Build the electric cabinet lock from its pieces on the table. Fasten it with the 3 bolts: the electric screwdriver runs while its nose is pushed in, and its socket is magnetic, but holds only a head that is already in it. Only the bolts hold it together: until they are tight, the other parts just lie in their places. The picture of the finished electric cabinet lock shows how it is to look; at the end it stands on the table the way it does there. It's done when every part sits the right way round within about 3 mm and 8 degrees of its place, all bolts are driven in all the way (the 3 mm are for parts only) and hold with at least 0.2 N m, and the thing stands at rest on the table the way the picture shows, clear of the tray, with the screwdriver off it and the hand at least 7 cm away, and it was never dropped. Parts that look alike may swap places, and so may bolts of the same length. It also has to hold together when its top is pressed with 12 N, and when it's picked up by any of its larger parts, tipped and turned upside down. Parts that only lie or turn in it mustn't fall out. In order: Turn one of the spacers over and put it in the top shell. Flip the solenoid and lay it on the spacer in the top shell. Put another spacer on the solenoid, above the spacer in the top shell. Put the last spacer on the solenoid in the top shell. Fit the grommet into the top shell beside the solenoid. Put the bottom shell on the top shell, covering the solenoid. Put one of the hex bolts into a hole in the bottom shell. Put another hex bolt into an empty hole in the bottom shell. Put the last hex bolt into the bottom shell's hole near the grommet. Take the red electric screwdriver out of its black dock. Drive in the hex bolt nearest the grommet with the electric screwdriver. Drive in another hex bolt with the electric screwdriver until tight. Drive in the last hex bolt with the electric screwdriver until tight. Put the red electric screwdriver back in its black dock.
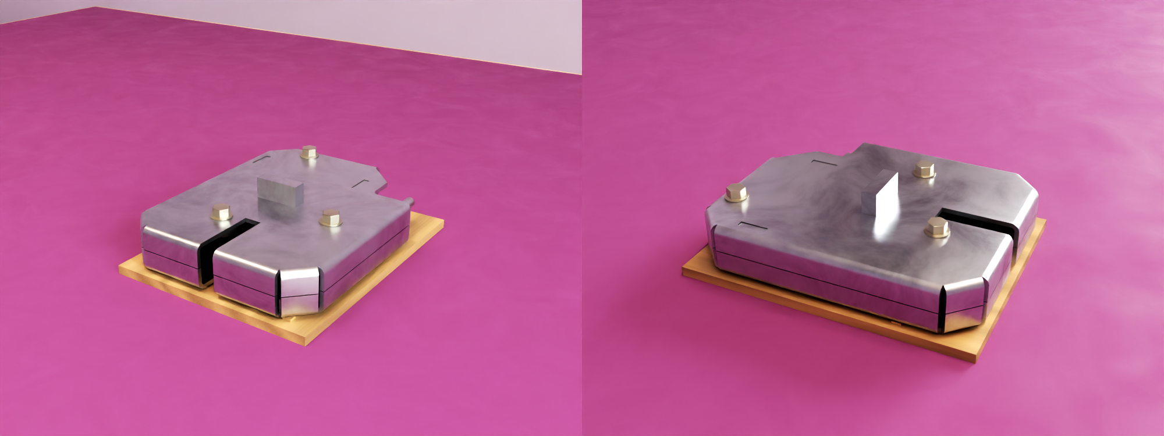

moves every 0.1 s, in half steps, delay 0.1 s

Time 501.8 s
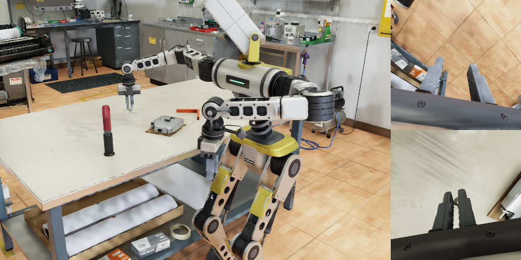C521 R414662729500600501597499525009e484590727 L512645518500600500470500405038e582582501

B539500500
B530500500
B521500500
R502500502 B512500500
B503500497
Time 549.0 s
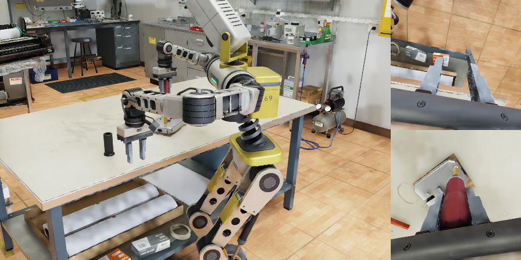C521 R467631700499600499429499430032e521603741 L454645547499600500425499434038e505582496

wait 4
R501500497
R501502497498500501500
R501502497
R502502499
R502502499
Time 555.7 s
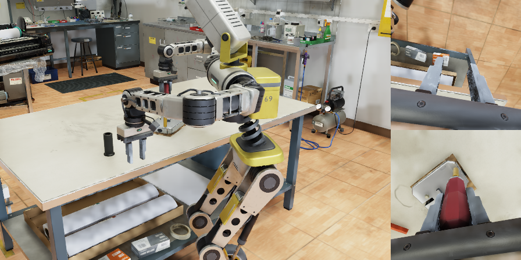C521 R467635700499600499429498430032e527577740 L454645547499600500425499434038e505583496

hold
hold
hold
hold
hold
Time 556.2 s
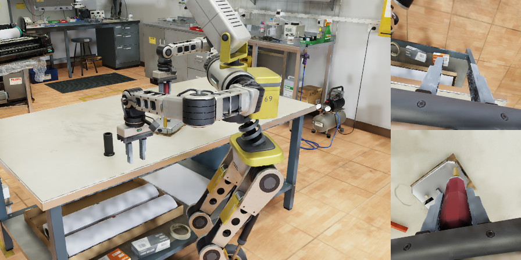C521 R467635700499600499429499429032e527577740 L454645547499600500425499434038e505583496

hold
hold
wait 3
Re503470493
hold
R501504497
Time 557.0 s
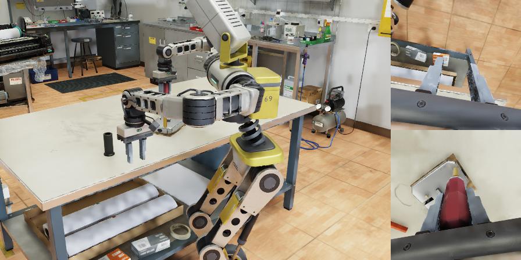C521 R467636700499600499429499429032e528573739 L454645547499600500425499434038e505583496

hold
hold
hold
hold
R500504500
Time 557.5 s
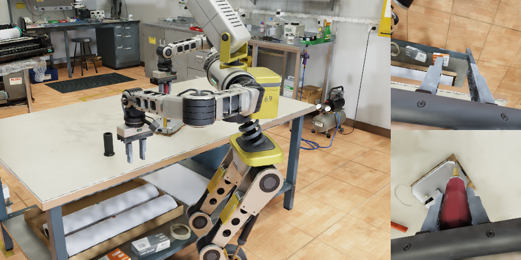C521 R467636700499600499429499429032e528573739 L454645547499600500425499434038e505583496

hold
hold
hold
R501504497
hold
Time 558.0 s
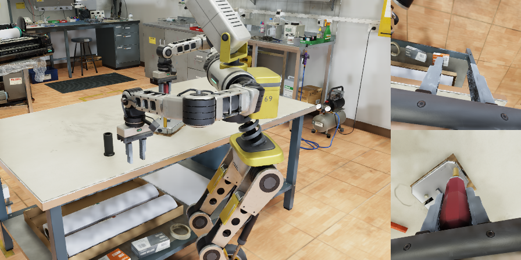C521 R467636700499600499429499429032e528573739 L454645547499600500425499434038e505583496

hold
R500504500
hold
hold
hold
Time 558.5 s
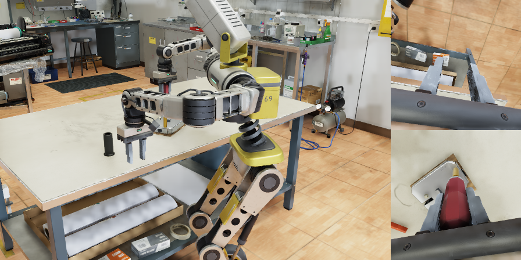C521 R467636700499600499429499429032e528573739 L454645547499600500425499434038e505583496

hold
Re500476493
hold
hold
hold
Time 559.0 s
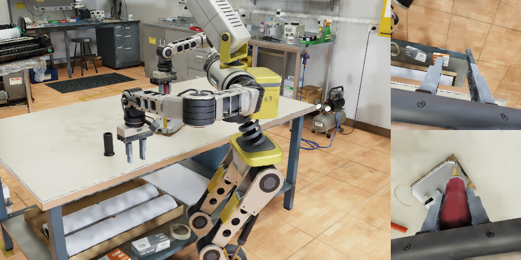C521 R467636700499600499429499429032e528570738 L454645547499600500425499434038e505583496

hold
hold
R501504497
hold
hold
R500504500
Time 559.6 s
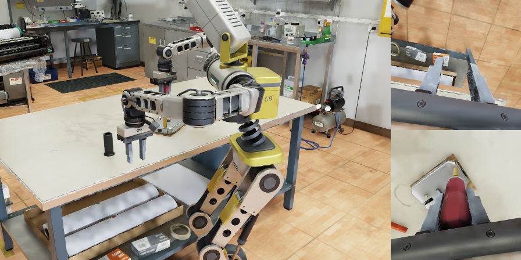C521 R467636700499600499429499429032e528570738 L454645547499600500425499434038e505583496

hold
hold
hold
hold
hold
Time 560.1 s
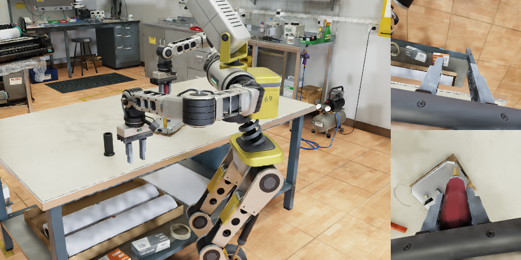C521 R467636700499600499430499429032e528570738 L454645547499600500425499434038e505583496

hold
hold
hold
Re499480494
hold
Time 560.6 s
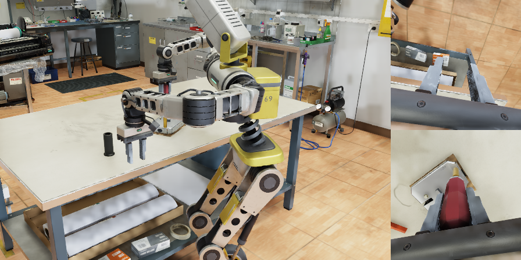C521 R467636700499600499429498429032e528568738 L454645547499600500425499434038e505583496

hold
hold
hold
hold
hold
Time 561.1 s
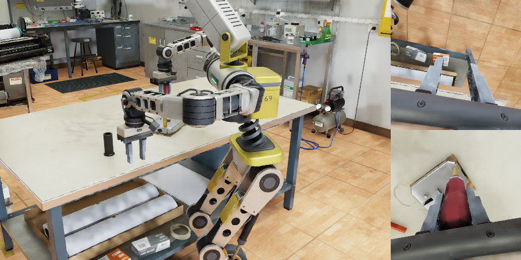C521 R467636700499600499429499429032e528567738 L454645547499600500425499434038e505582496

hold
hold
hold
hold
hold
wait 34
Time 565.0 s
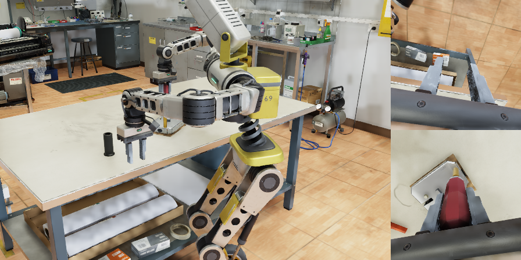C521 R467636700499600499429498429032e528567738 L454645547499600500425499434038e505582496

hold
hold
hold
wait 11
R502494499
R502484499
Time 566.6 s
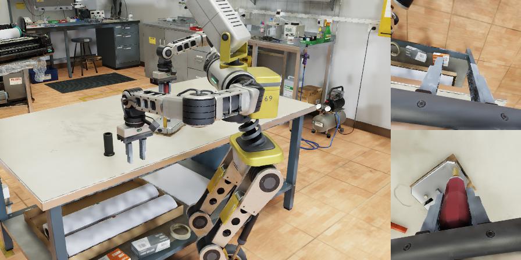C521 R467636700499600499429498429032e528567738 L454645547499600500425499434038e505582496

R500474500
R500462500
R500460507
R503466517
R506476543
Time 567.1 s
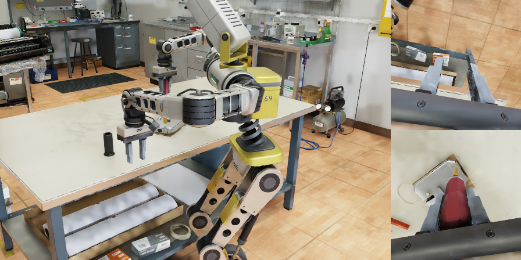C521 R467628701499600498429498429032e531566737 L454645547499600500425499434038e505582496

R512486572502500499500
R513492589
R513498589503500498500
R511506566
R509514537
